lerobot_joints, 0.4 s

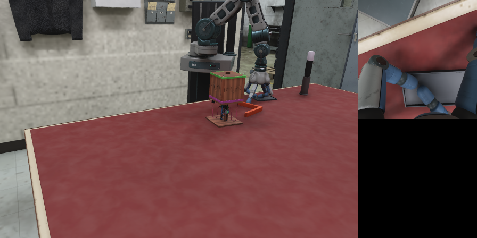R joints -23 -56 40 127 0 13 8, 269 358 749, 0 1 -100, 32 95 1, 6, tips 0 -12 127, 129 0 133, 0 12 127, -130 0 132. Torso joints 590. Base. Camera 1744 328 1169, -90 -25 -36, -27 96 2
{"j1.pos": -22.7, "j2.pos": -56.2, "j3.pos": 39.7, "j4.pos": 127.1, "j5.pos": -0.4, "j6.pos": 12.7, "j7.pos": 7.7, "grip.pos": 4, "thumb_x.pos": 0.0, "thumb_y.pos": -12.4, "thumb_z.pos": 126.8, "index_x.pos": 128.9, "index_y.pos": 0.0, "index_z.pos": 133.0, "middle_x.pos": 0.0, "middle_y.pos": 12.4, "middle_z.pos": 126.9, "ring_x.pos": -130.1, "ring_y.pos": 0.0, "ring_z.pos": 131.8, "t1.pos": 590.2, "forward.pos": 0.0, "left.pos": 0.0, "turn_left.pos": 0.0}

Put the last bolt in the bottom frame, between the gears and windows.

{"j1.pos": -22.4, "j2.pos": -57.4, "j3.pos": 41.8, "j4.pos": 127.2, "j5.pos": 0.2, "j6.pos": 10.9, "j7.pos": 6.3, "grip.pos": 0, "thumb_x.pos": 0.0, "thumb_y.pos": -8.4, "thumb_z.pos": 127.9, "index_x.pos": 123.5, "index_y.pos": 0.0, "index_z.pos": 138.3, "middle_x.pos": 0.0, "middle_y.pos": 7.3, "middle_z.pos": 128.0, "ring_x.pos": -123.6, "ring_y.pos": 0.0, "ring_z.pos": 138.3, "t1.pos": 594.3, "forward.pos": -0.2, "left.pos": 0.0, "turn_left.pos": 0.0}
